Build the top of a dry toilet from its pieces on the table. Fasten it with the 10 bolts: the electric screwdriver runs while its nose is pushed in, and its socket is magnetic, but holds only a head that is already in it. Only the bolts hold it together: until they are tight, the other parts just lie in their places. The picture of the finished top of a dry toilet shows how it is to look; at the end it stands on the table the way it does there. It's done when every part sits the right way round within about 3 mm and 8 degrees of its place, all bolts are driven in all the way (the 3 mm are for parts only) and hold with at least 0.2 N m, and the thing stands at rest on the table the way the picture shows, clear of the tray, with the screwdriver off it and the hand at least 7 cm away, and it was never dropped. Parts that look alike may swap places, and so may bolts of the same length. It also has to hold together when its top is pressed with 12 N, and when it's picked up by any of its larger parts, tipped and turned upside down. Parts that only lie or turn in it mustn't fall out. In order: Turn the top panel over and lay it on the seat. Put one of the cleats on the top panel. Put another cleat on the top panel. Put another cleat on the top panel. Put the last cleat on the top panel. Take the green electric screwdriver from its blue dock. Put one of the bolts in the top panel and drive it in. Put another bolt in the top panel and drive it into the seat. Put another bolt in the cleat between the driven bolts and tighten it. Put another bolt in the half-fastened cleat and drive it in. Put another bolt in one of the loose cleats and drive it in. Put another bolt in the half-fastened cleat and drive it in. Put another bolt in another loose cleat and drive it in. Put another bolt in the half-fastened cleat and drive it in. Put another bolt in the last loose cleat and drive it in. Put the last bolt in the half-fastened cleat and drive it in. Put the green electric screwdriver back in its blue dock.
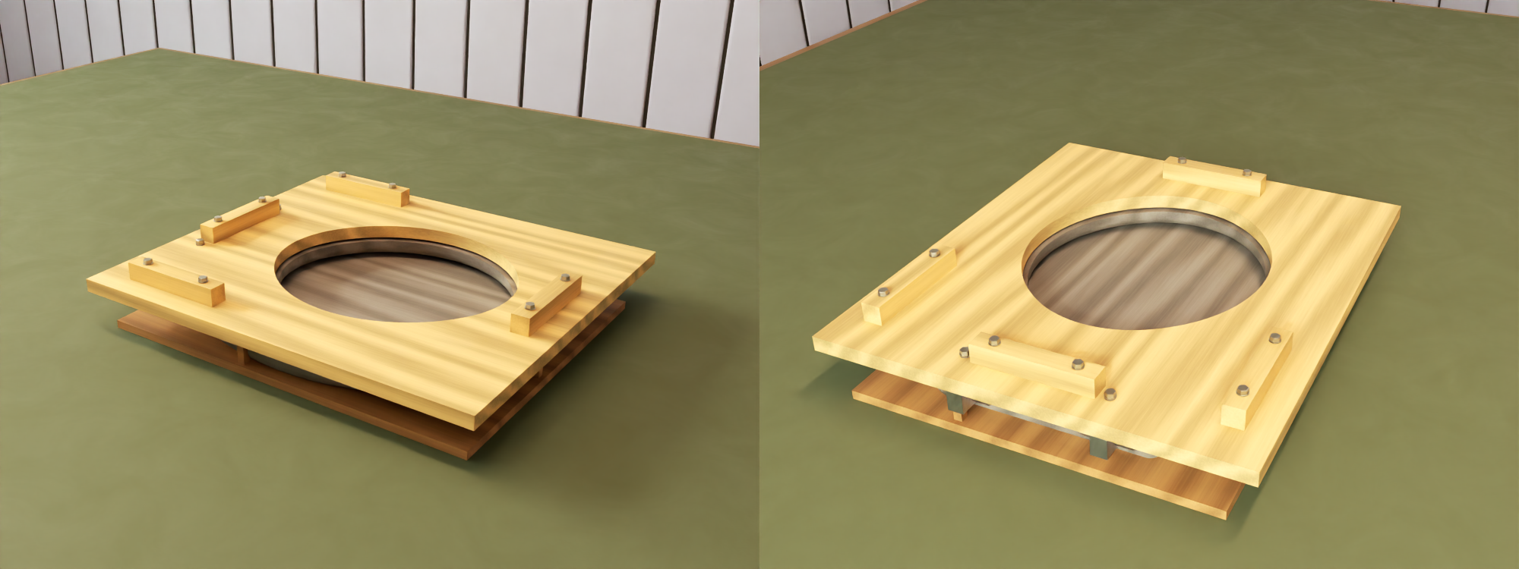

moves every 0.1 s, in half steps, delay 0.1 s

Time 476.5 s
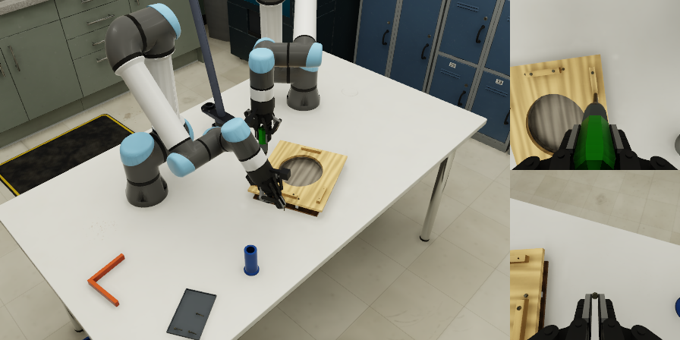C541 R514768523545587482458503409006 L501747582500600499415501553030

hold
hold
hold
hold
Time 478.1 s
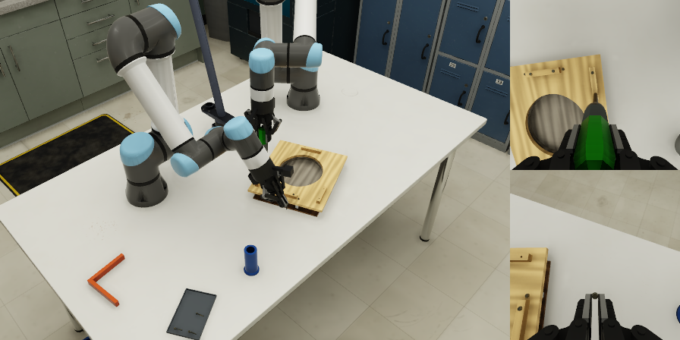C541 R515768524545587481459502409006 L501748582500600498415501552030

L500506500
hold
hold
L502506501
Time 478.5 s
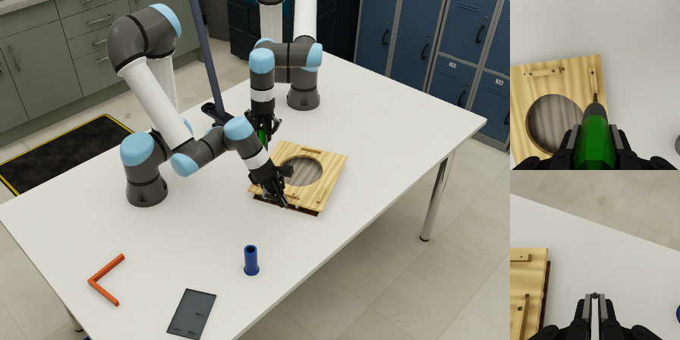C541 R515768524545587481459502409006 L501748582500600498415500552030

hold
hold
L500508500
hold
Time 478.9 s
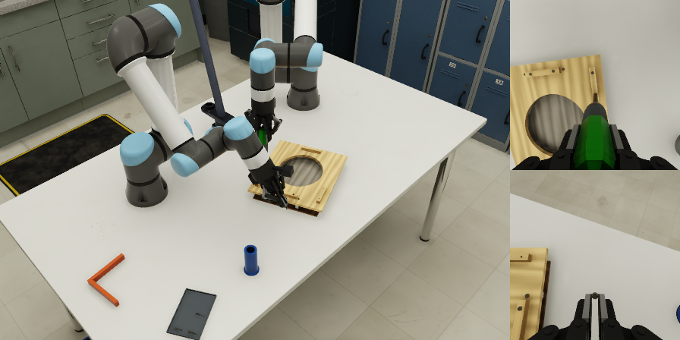C541 R515768524545587481459502409006 L501748582499600498415500552030

L500506500
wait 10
L500500500
L500488500
L503476499
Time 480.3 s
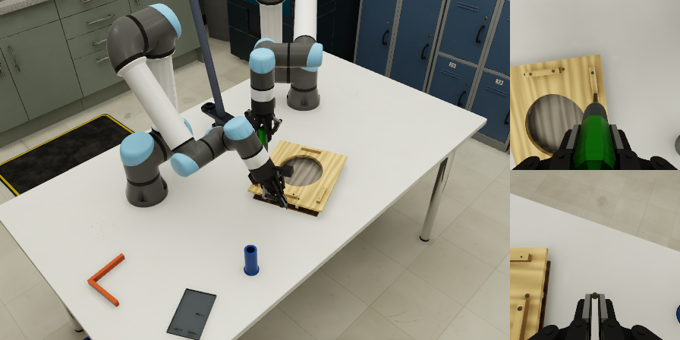C541 R515768524545587481459502409006 L501747582499600498415500553030

L507460499
L531458494
L567466489
L594474485
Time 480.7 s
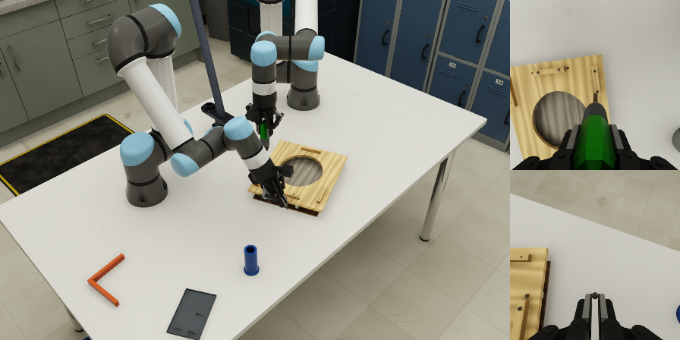C541 R515768524545587481459502409006 L504741581500600498415501553030

L596476486
L597476484
L600476479
R505502507 L599478476
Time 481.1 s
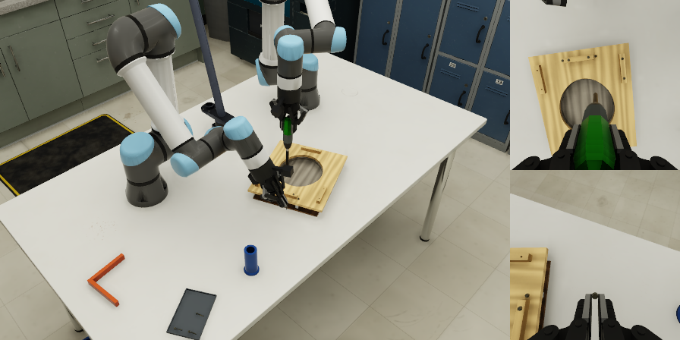C541 R515768524545587481459502409006 L527735578499600498415500553030

R516502520 L599482476
R531504539 L601488477
R549506561 L603494478
R562506574 L599498481
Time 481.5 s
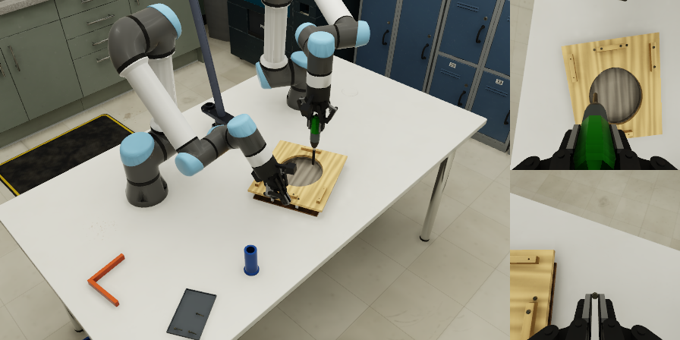C541 R519768528545587481459502409006 L546732573499600498415500553030

R571502579 L594500482
R572500577 L592502481
R573500571 L587508481
R571504570 L568508484
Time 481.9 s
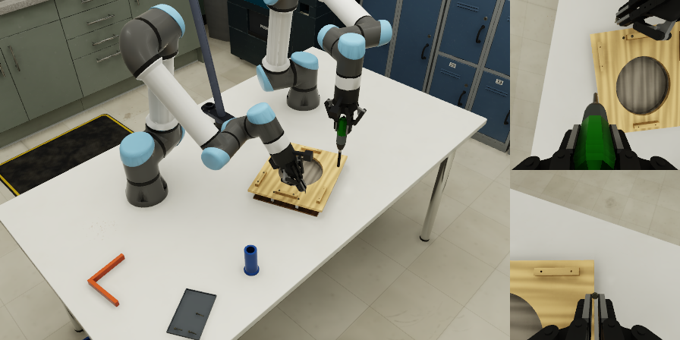C541 R535769547545587481459501409006 L570733569500600498415500553030

R565508569 L531504494
R552520555 L505498498
R531536530
R517544511
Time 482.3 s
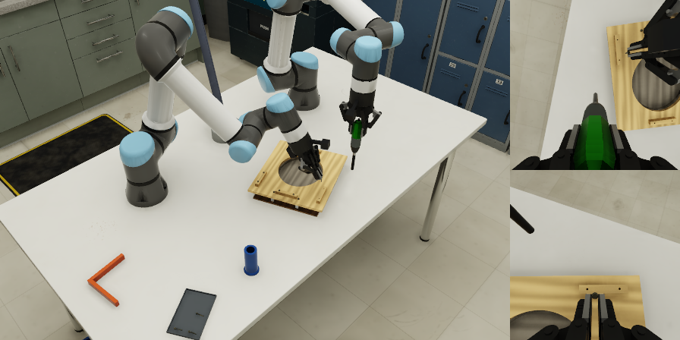C541 R547771559545587481459501409006 L576734567500600498415501553030

R508540502 L500498500
R503530499
hold
hold
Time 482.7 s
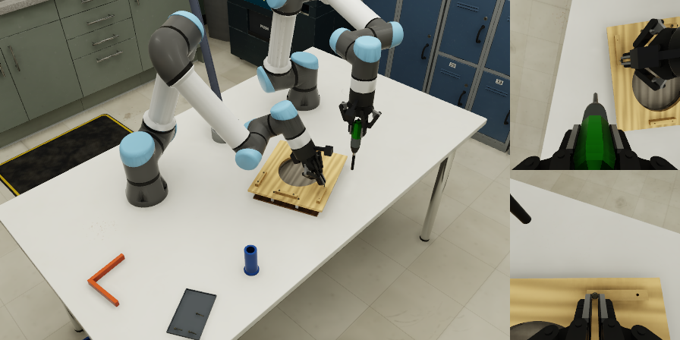C541 R549780560545587481459501409006 L576734567500600498415501553030

hold
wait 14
R500502500
R499506497
R498506499
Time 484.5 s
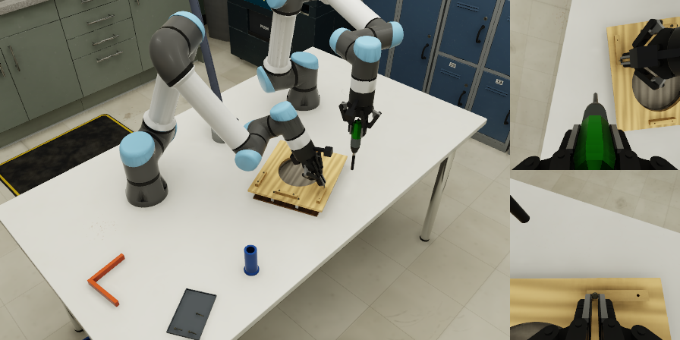C541 R549780560546587481459502409006 L576734567500600498415501553030

R498506499
R497504501
R498506499
R500502500
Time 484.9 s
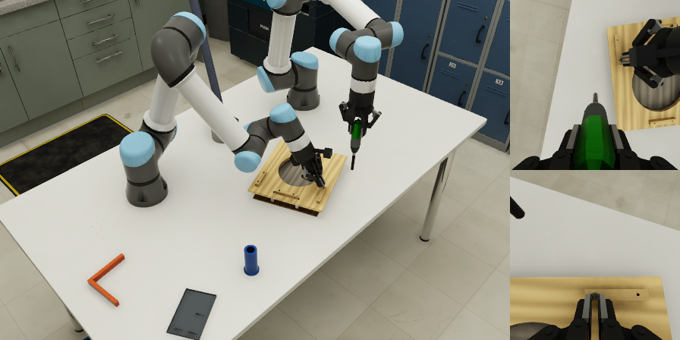C541 R549781560545587481459502409006 L576734567500600498415501553030

hold
hold
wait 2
R500502500
R500504500
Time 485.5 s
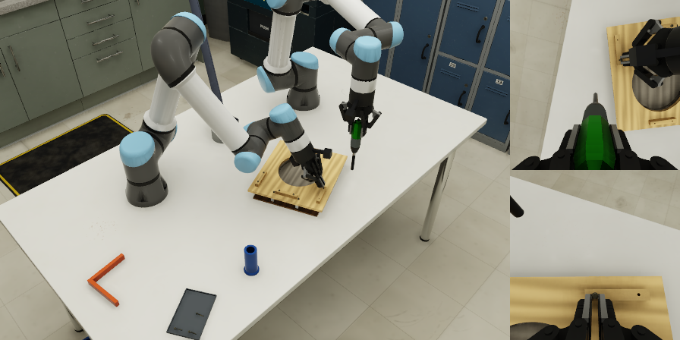C541 R549782560546587481459502409006 L576734567500600498415501553030

R502506501
R502508501
R500508500
R499508502
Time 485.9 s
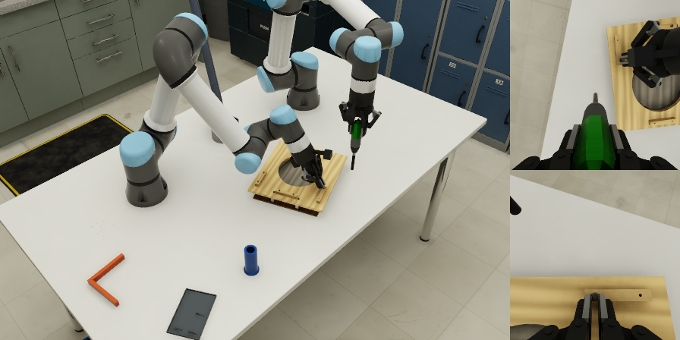C541 R549783560545587481459502409006 L576734567500600498415501553030

R500506500
R500506500
hold
hold
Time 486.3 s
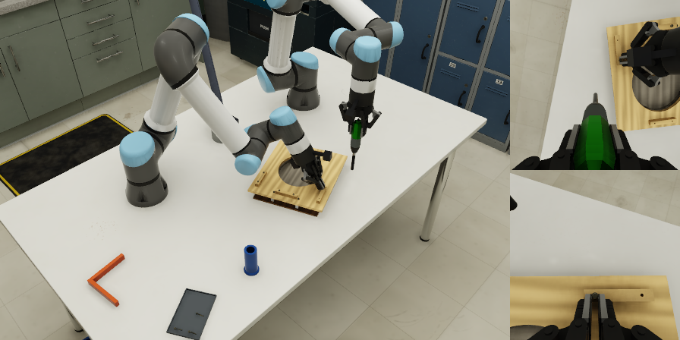C541 R549784560546587481459502409006 L576734567500600498415501553030

hold
R500502500
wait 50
R500502500502500501505
hold
hold
hold
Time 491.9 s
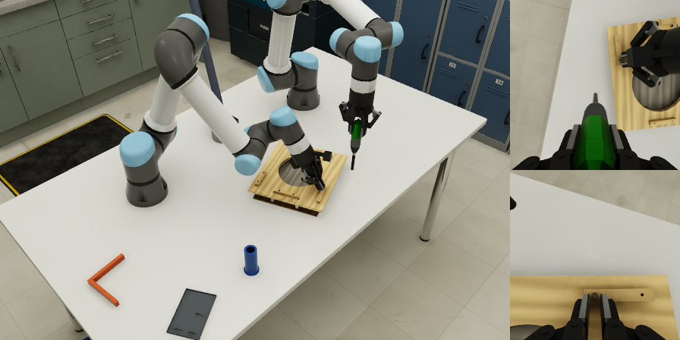C541 R549784560545587482459502409012 L576734567500600498415501553030

R500498500
R500486500
R500474500498498499495
R500470496499490497500
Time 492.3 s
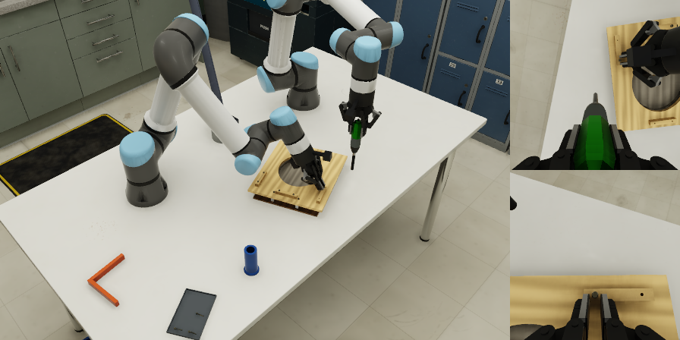C541 R549783560545587482459502409012 L576734567500600498415501553030

R499478490499482493500
R496488482499474490500
R496498478499468488500
R497502476499464486500
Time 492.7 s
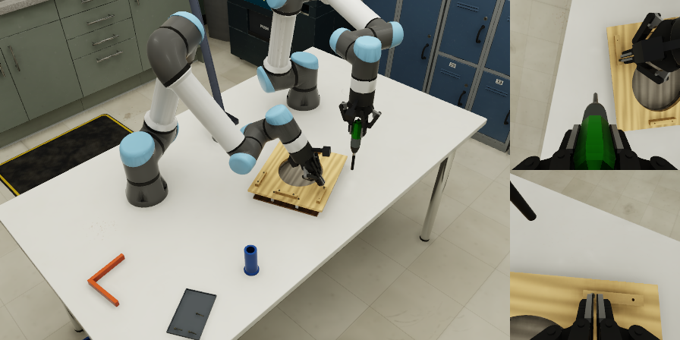C541 R548778557552584488474503404003 L576734567500600498415501553030

R494504477499464486500
R494502477500464487500
R496502478500464487500
R494502478499464486500
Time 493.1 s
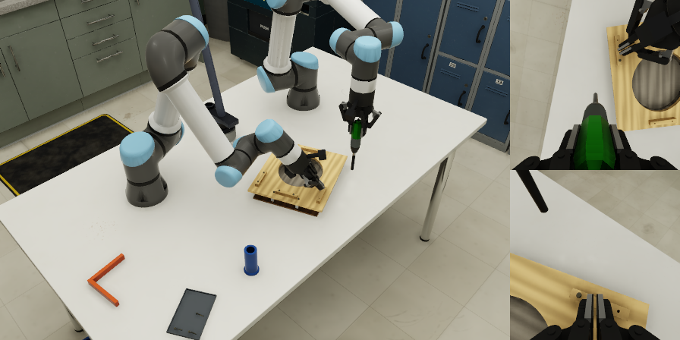C541 R548779553561579501497503400003 L576734567500600498415501553030

R494502478499466486500 L498498499
R496502478500466487500 L487500495
R495506479499468488500 L470502488
R497512485500476491500 L446502478
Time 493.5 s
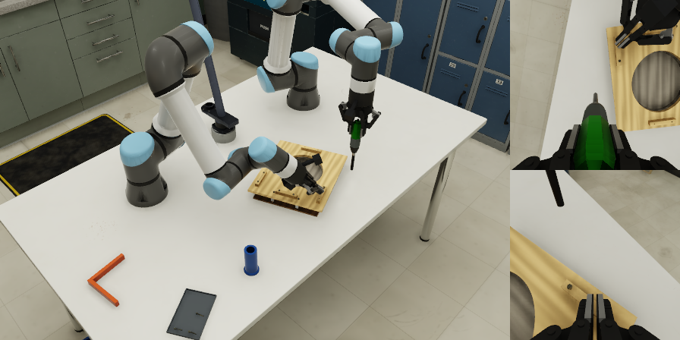C541 R546779548567572519527501404003 L574734567500600498415501553030

R498516492501486494500 L427502472
R500520496 L413502471
R501518498500498500500 L417504473
R500512500 L444514481
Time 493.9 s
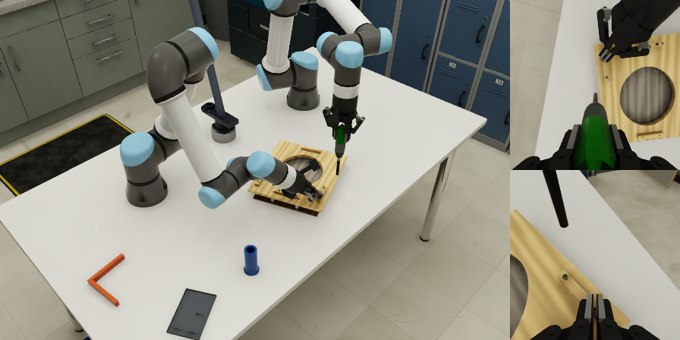C541 R546783546567570525535500406003 L560735562500600498415501553030

L473522490
L492514498
hold
R500508500499500502497
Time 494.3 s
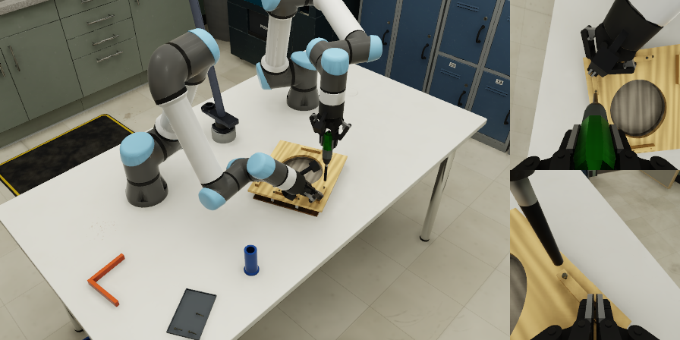C541 R546783546567569526536500407002 L552738559500600498415501553030

hold
hold
hold
hold
R500508500500502500503
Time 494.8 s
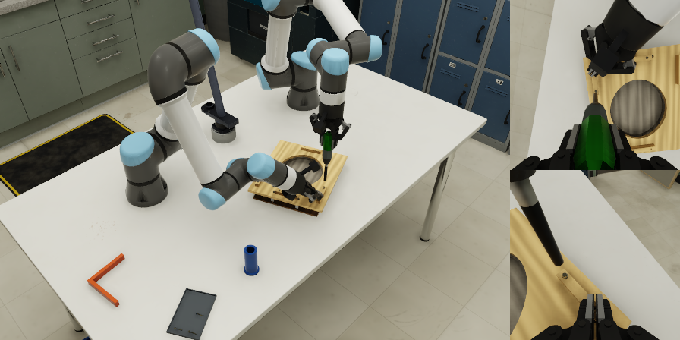C541 R546783546567569526536500407000 L552738559500600498415501553030

R500508500500500500497
R499508502501500503500
R501508498501502503506
hold
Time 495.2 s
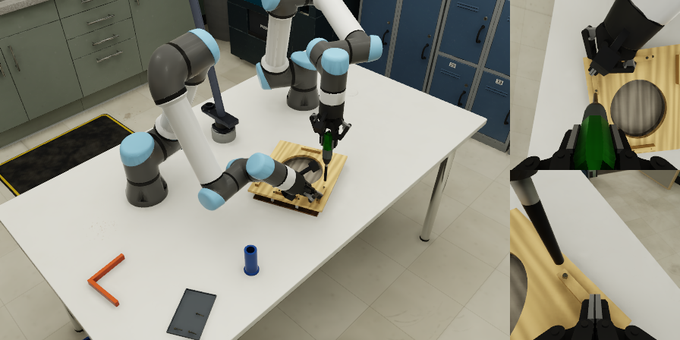C541 R546783546567569526536500407000 L552738559500600498415501553030

R500508500499500502500
hold
hold
hold
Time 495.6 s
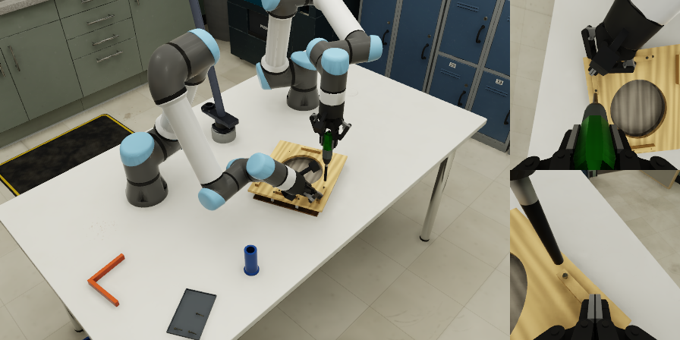C541 R546783546567569526536500407000 L552738559500600498415501553030

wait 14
L500500500
L499506497
L497516496
L496522498
L499522497
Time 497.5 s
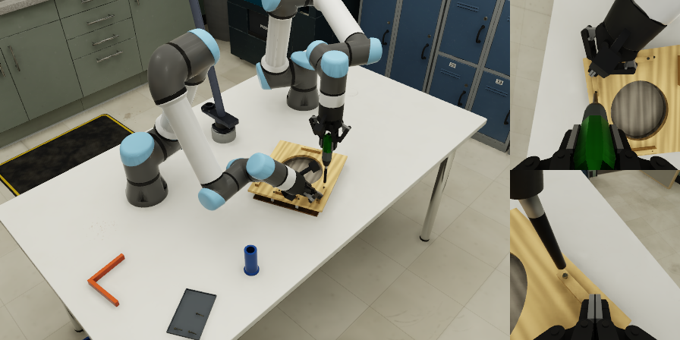C541 R546783546567569526536500407000 L552740558500600498415501553030

L501518498
L501514503
R500506500 L499508502
L500506500
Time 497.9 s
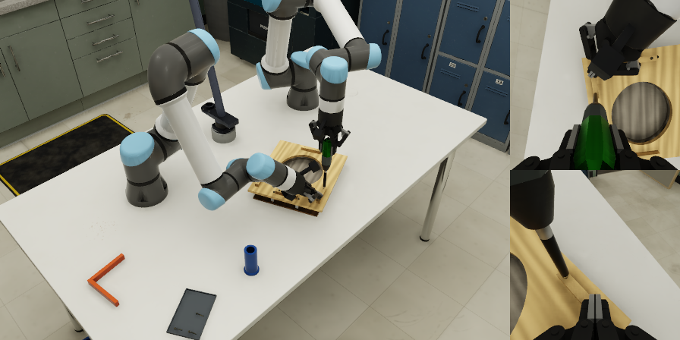C541 R546783546567569526536500407000 L552744558500600498415501553030

L500508500
L500508500
hold
hold
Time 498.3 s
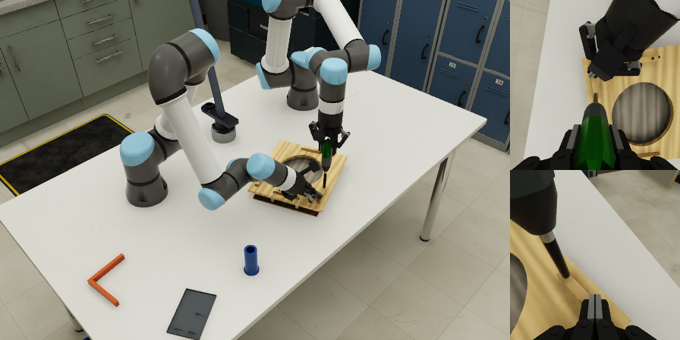C541 R546783546567569526536500407000 L552745558500600498415501553030

hold
hold
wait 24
L501506503
L501508503
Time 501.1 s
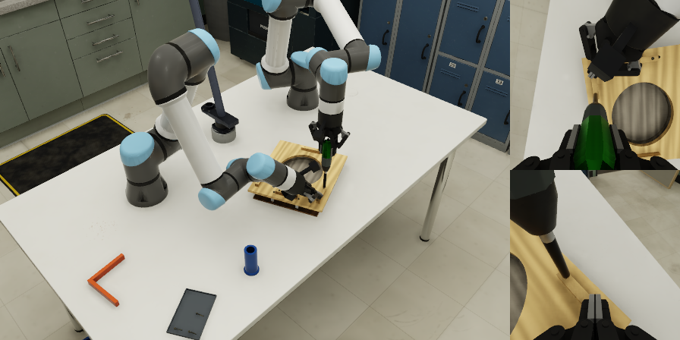C541 R546783546567569526536500407000 L552745558500600498415501553030

L501508503
hold
L501506503
hold
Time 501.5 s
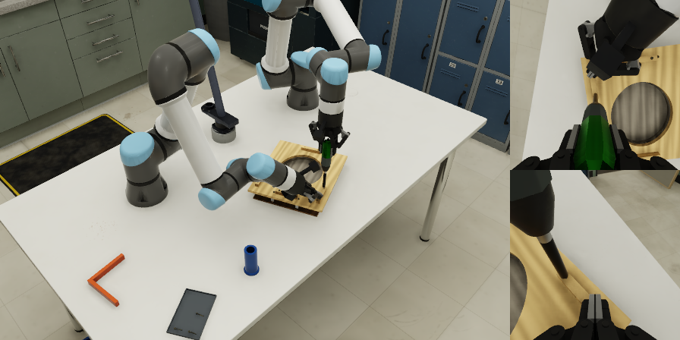C541 R546783546567569526536500407000 L552745559499600499415500553030

L497508501
hold
hold
L502506501
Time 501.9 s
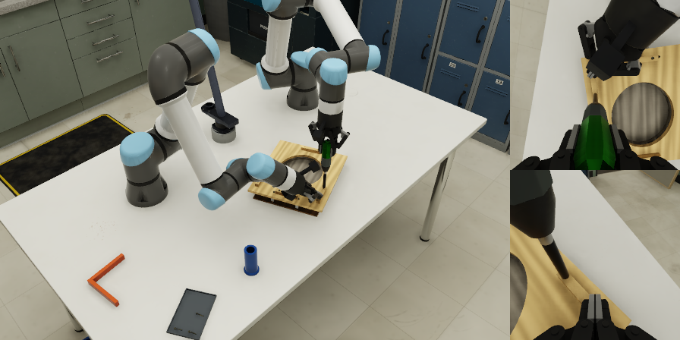C541 R546783546567569526536500407000 L552746559500600498415501553030

hold
hold
hold
hold
hold
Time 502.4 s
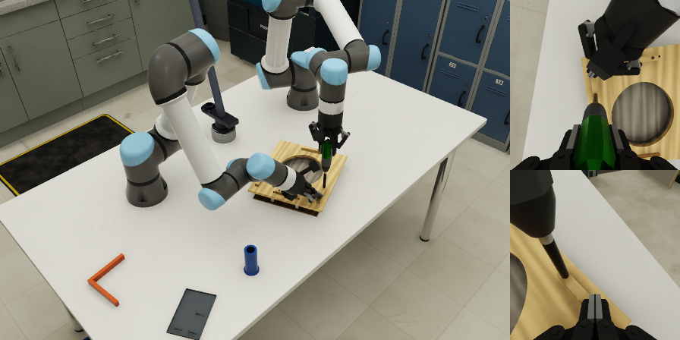C541 R546783546567569526536500407000 L552746559500600498415501553030

hold
hold
L500506500
hold
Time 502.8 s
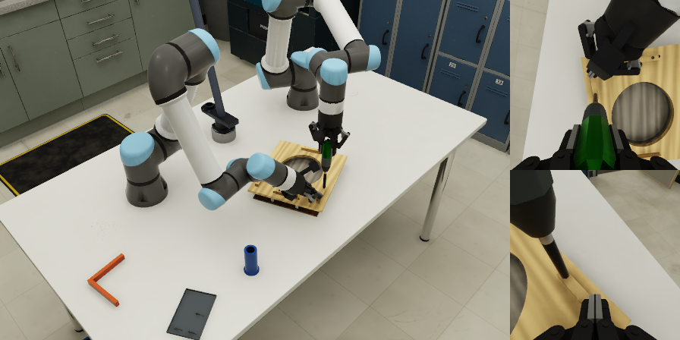C541 R546783546567569526536500407000 L552746559500600498415501553030

L499508502
hold
hold
L500506500
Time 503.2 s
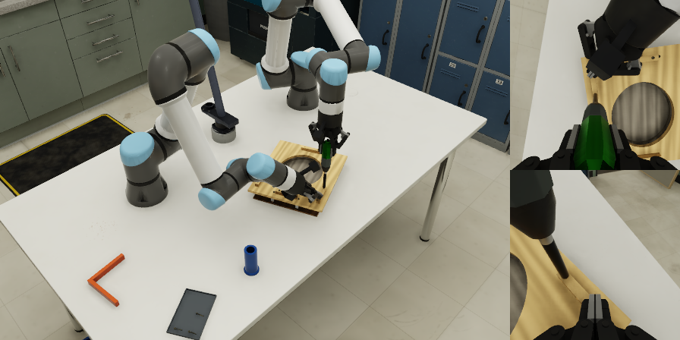C541 R546783546567569526536500407000 L552746559500600498415501552030

hold
hold
L499506502
hold
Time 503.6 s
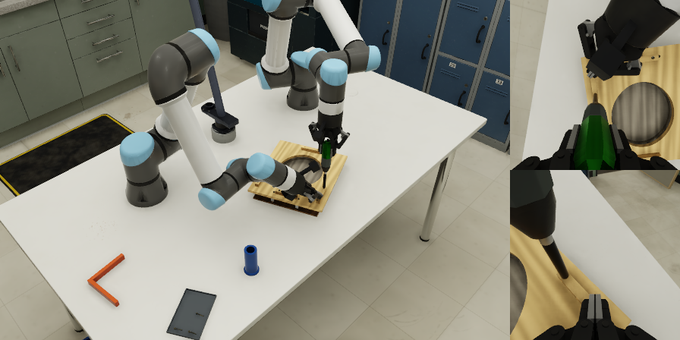C541 R546783546567569526536500407000 L552746559500600498415501552030

hold
hold
hold
hold
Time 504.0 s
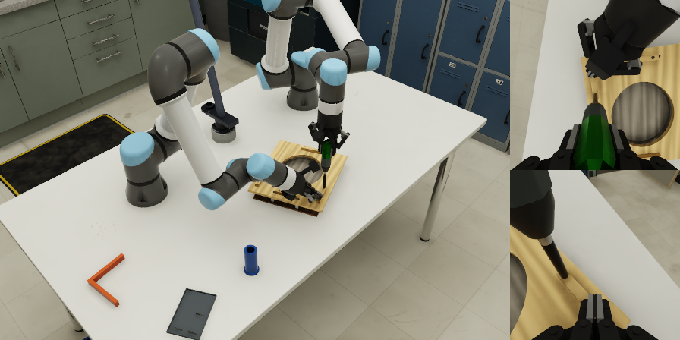C541 R546783546567569526536500407000 L552746559500600498415501553030

R502508501
hold
hold
hold
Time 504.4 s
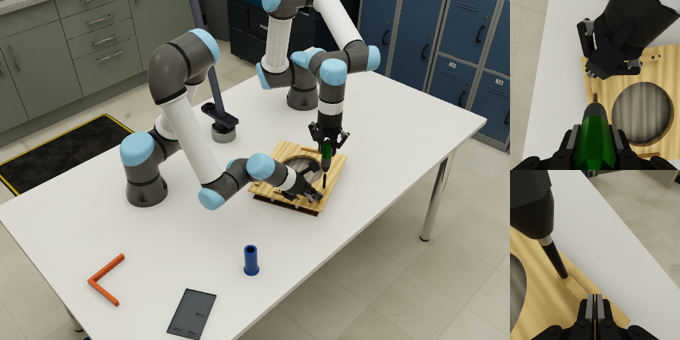C541 R546783546567569526536500407001 L552746559500600498415501553030

hold
L500506500
hold
L500508500
hold
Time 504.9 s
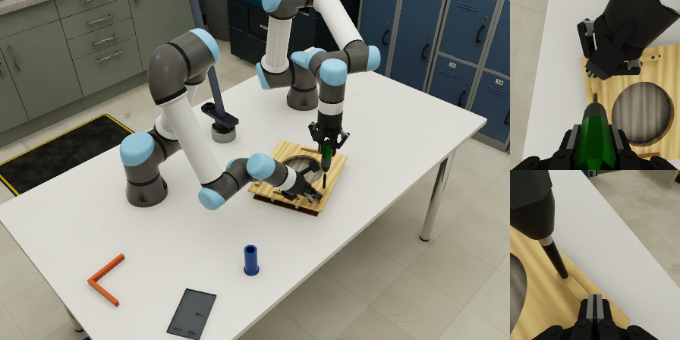C541 R546783546567569526536500407000 L552746559500600498415501553030

L500508500
hold
L500508500
hold
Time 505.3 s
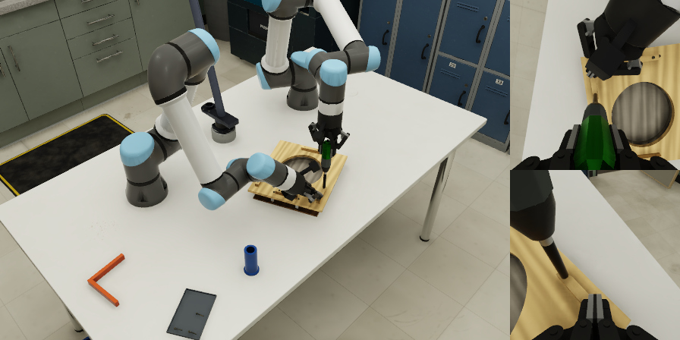C541 R546783546567569526536500407000 L552747559500600498415501553030

L500508500
hold
L500508500
hold
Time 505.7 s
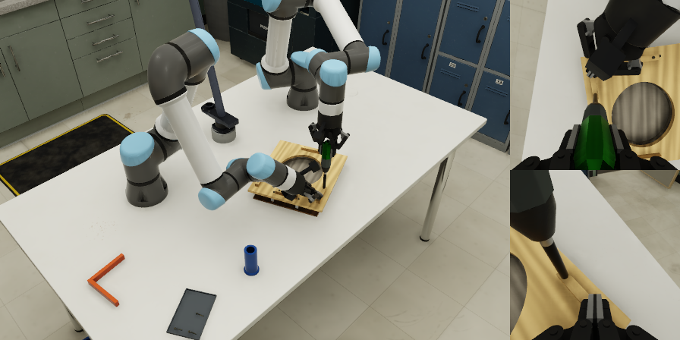C541 R546783546567569526536500407000 L552747559500600498415501553030

hold
hold
hold
L501506498
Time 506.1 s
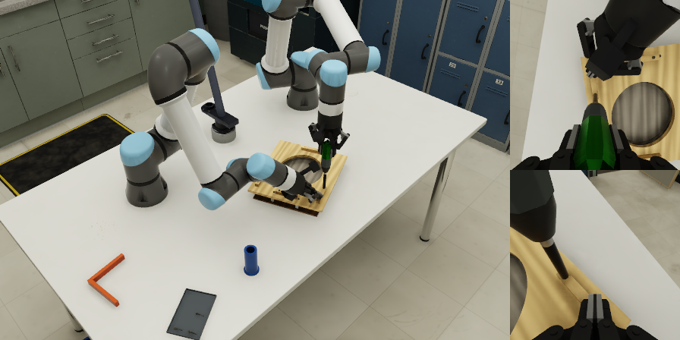C541 R546783546567569526536500407000 L552747559500600498415501553030

hold
hold
hold
L499506502
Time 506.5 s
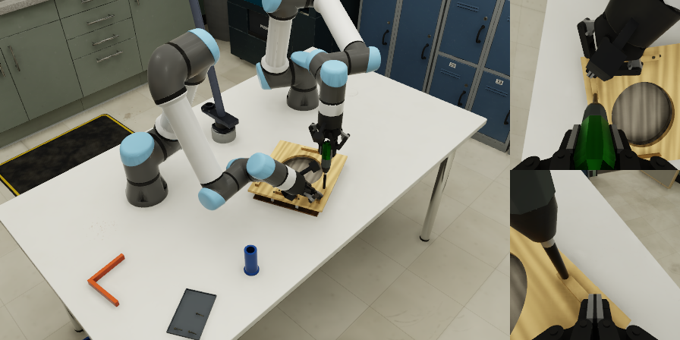C541 R546783546567569526536500407000 L552747559500600499415500553030

hold
L500506500
L503508499
hold
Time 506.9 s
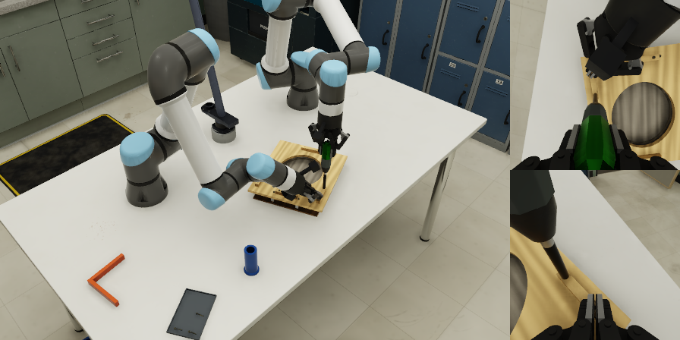C541 R546783546567569526536500407001 L552747559500600499415501553030

hold
L500508500
hold
hold
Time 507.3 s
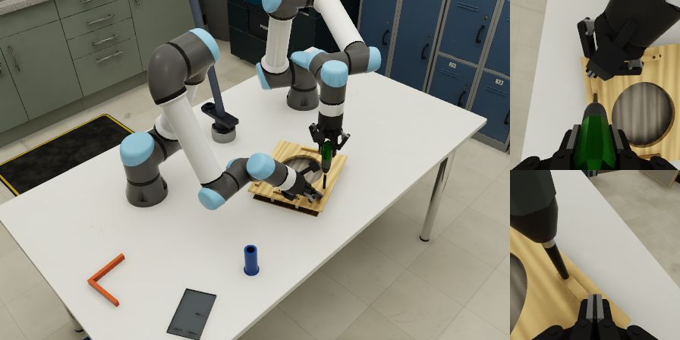C541 R546783546567569526536500407001 L552747559499600498415500553030

L500506500
hold
hold
hold
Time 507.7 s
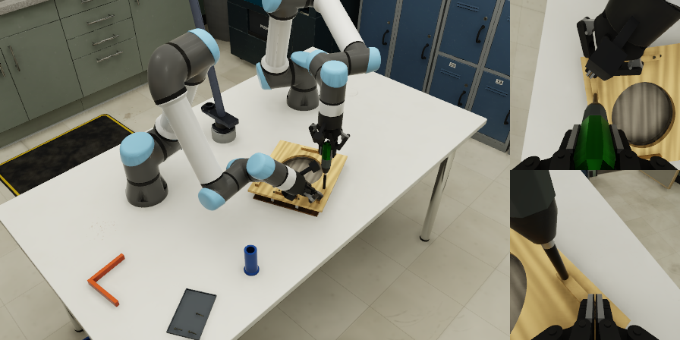C541 R546783546567569526536500407002 L552748559499600498415500553030

R500500500500500500500 L500498500500500500500
hold
hold
hold
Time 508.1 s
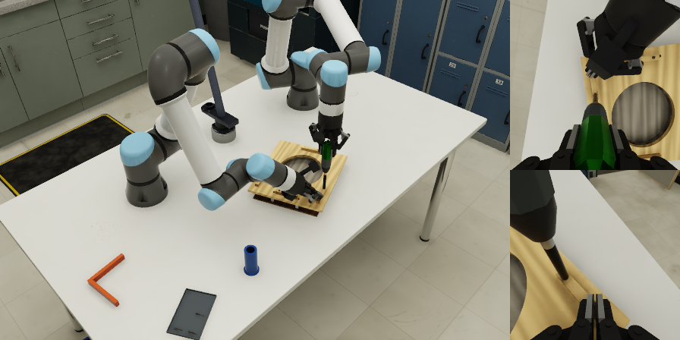C541 R546783546568569526536500407002 L552747559499600498415500552030

hold
hold
hold
hold
L500504500
hold
L500502500
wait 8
L500504500
hold
L500506500
hold
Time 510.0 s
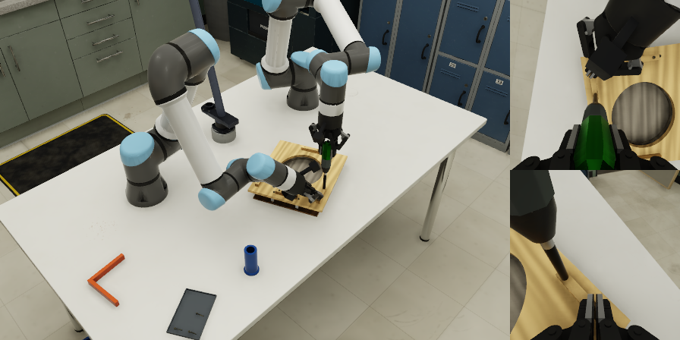C541 R546783546567569526536500407002 L552747559499600498415500553030

hold
L501504498
hold
hold
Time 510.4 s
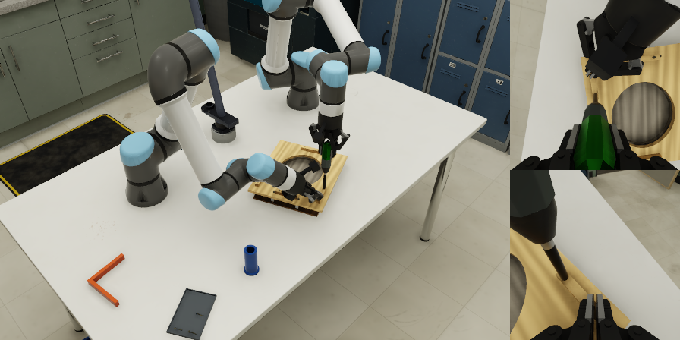C541 R546783546567569526536500407002 L552747559499600499415500553030

hold
hold
L500504500
hold
